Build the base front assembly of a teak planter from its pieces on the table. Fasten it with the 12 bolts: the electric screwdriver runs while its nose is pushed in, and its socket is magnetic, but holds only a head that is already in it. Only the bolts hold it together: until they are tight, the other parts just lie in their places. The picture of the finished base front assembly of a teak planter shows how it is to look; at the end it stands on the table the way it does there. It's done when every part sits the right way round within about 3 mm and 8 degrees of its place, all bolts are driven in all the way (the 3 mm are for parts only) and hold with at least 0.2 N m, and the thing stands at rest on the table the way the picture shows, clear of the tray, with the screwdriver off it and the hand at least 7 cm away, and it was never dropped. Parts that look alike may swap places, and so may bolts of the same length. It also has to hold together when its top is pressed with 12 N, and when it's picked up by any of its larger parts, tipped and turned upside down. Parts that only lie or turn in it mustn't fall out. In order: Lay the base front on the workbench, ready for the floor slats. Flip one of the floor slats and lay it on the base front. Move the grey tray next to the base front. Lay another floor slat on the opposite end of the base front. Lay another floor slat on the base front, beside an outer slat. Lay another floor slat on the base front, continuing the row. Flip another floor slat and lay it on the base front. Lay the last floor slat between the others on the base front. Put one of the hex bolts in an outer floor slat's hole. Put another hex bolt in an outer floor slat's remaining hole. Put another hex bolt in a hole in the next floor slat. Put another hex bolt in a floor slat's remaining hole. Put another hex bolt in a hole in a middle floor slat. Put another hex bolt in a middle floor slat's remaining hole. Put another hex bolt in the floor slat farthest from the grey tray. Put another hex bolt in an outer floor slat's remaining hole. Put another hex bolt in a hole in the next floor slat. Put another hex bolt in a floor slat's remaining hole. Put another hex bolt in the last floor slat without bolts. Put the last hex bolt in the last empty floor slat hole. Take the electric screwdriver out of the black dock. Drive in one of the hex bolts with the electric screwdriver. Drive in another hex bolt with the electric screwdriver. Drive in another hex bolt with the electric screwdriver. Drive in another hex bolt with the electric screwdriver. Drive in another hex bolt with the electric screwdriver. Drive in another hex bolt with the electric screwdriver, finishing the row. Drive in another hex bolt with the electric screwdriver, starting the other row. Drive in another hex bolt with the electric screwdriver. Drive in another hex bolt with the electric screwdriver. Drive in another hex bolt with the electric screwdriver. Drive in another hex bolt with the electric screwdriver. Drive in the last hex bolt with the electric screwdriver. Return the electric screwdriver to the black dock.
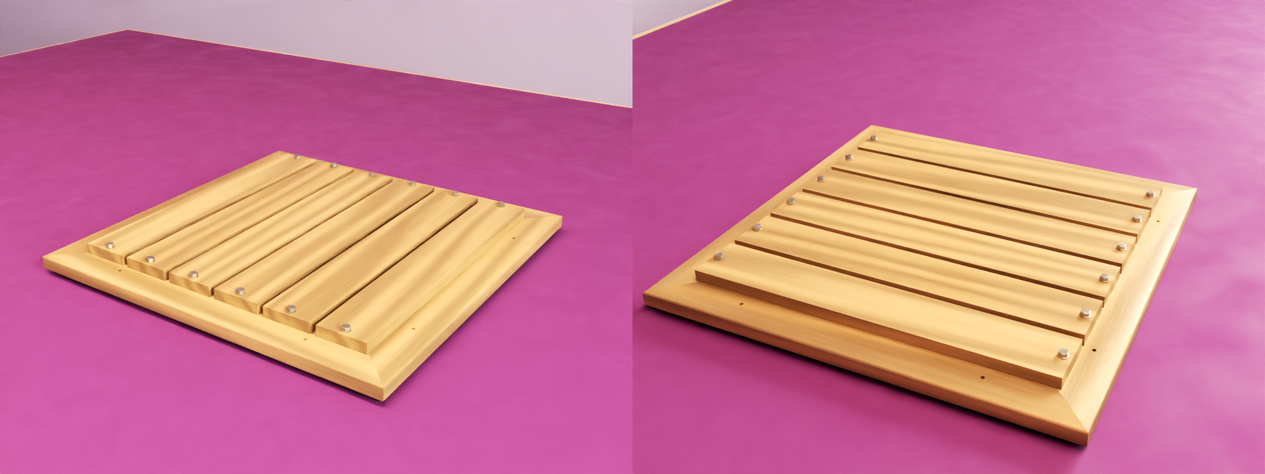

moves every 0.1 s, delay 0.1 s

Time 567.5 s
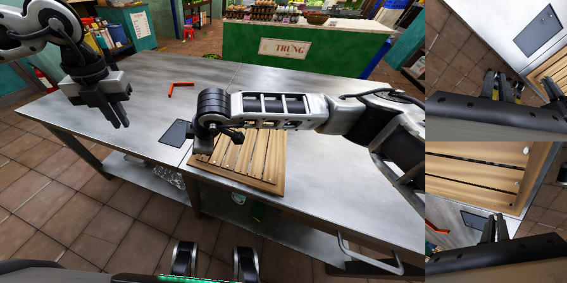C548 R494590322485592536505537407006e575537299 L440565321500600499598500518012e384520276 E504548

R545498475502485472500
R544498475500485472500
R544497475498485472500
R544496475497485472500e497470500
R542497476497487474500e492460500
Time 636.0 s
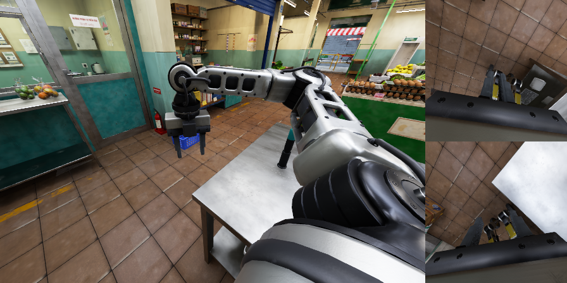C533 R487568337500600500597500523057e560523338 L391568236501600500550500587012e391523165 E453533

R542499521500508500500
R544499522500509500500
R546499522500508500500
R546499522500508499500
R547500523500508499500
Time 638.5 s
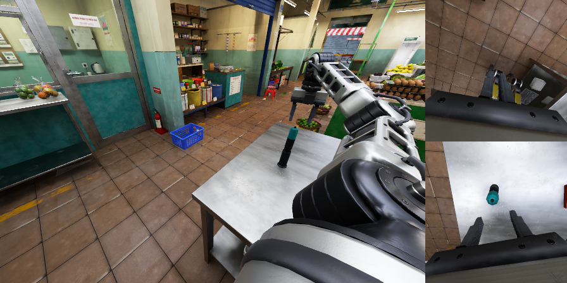C533 R592565388500600500591500459057e590535320 L391567236500600500550500587012e391522165 E453533

hold
hold
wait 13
R501501502
R501502503500499500500
R502506507500497500500
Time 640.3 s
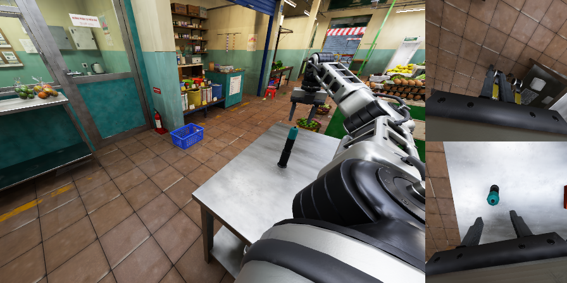C533 R592565389500600500591500459057e590535321 L391567236500600500550500587012e391522165 E453533

R504511510500495500500
R505513512500494500500
R505513512500494500500
R503510509500495500500
R501506505
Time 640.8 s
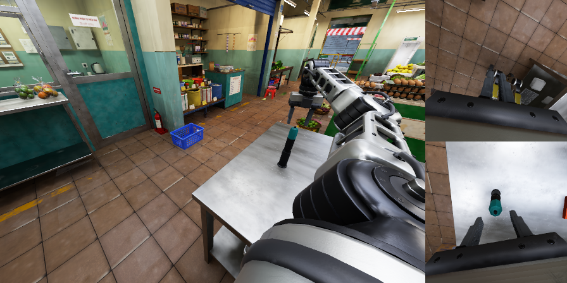C533 R594571394500600500595500468057e586533325 L391567236500600500550500587012e391522165 E453533

R500502502500499500500
R501500501
hold
hold
hold
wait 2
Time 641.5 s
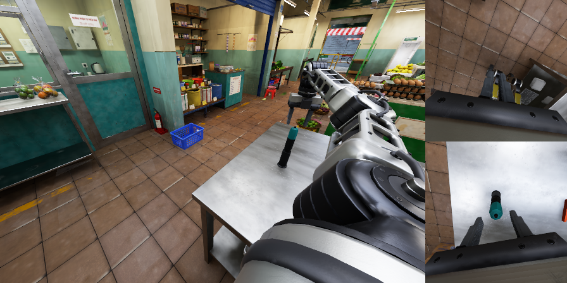C533 R594572395500600500595500469057e585533325 L391567236500600500550500587012e391522165 E453533

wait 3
R500501500
R500503500
R500508500
R500514500
R500520500
R500525500
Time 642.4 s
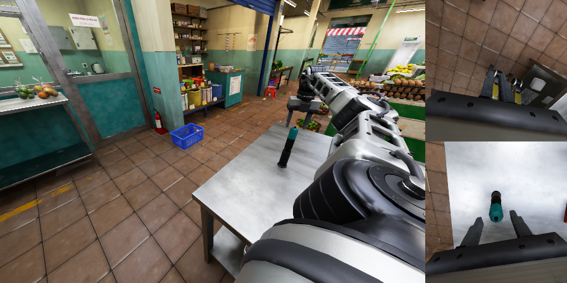C533 R594576395500600500595500469057e586534325 L391567236501600500550500587012e391522165 E453533

R500527500
R500527500
R500524500
R500520499
R500514499
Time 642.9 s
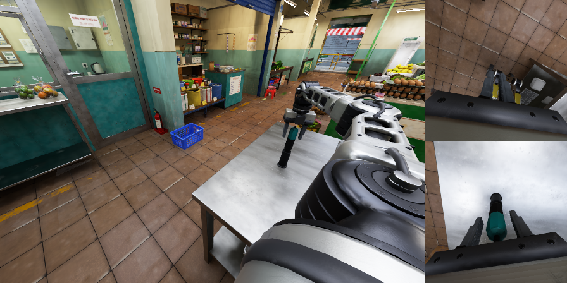C533 R594590395500600500595500469057e587535323 L391567236501600500550500587012e391522165 E453533

R500508500
hold
hold
R500500500500500500460
R500500500500500500460
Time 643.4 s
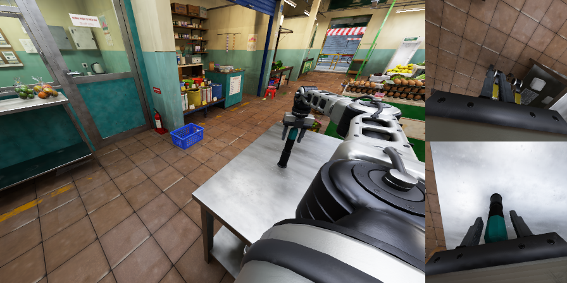C533 R594593395500600500595500469040e587535323 L391567236500600500550500587012e391522165 E453533

R500500500500500500460
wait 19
Re500495500
hold
hold
hold
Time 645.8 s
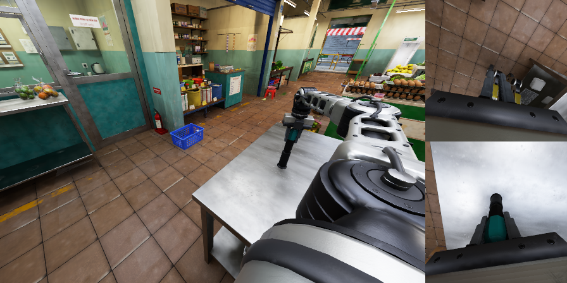C533 R594595395500600500595500469032e587535323 L391568236500600500550500587012e391523165 E453533

hold
Re500495500
Le500503500
Re499495500
Le500504501
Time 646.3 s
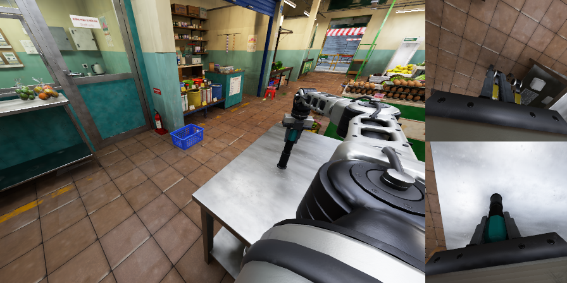C533 R594594395500600500595500469032e587534323 L391568236501600500550500587012e391522165 E453533

Re499491500
Le500505500
Re498489501
Le500504500
R500500500e498488501
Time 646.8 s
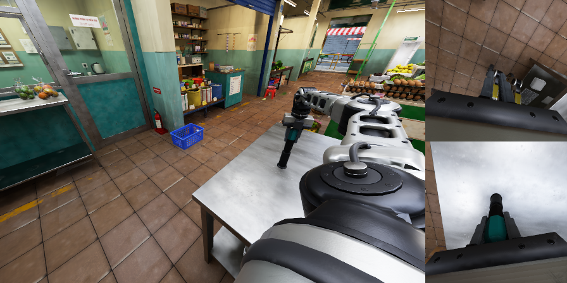C533 R594595395500600500595500469032e587533323 L391568236500600500550500587012e391523164 E453533

Le501504500
R500499500e497489501
R500498500 Le501504500
R500496500e498490501
R500491500 Le500505501
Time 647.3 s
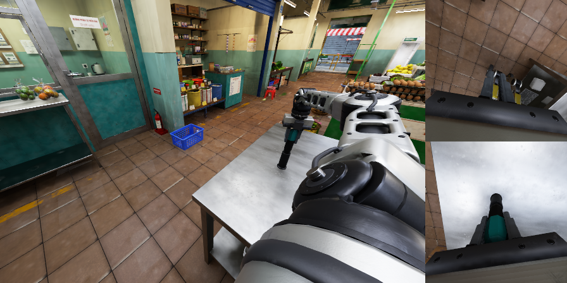C533 R594594395500600500595500469032e586530324 L391568236500600500550500587012e391522165 E453533

R500482500e499489499
R500477499
R501468500
R500465500
R501462500
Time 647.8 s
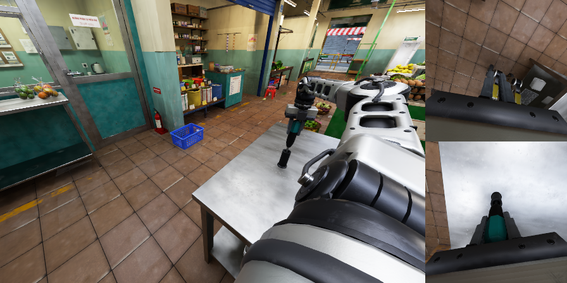C533 R594582395500600500595500469032e586525324 L391567236500600500550500587012e391523165 E453533

R500460500
R500459500
R496462498
R491466496
R483475492e505483490
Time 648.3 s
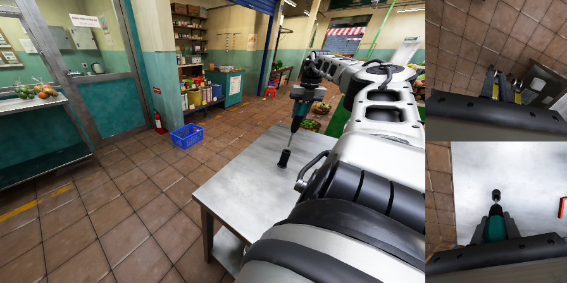C533 R593562395500600500595500469032e583518324 L391567236500600500550500587012e391523165 E453533

R475486487e511485484
R469493483
R462496478
R456497475
R453498474
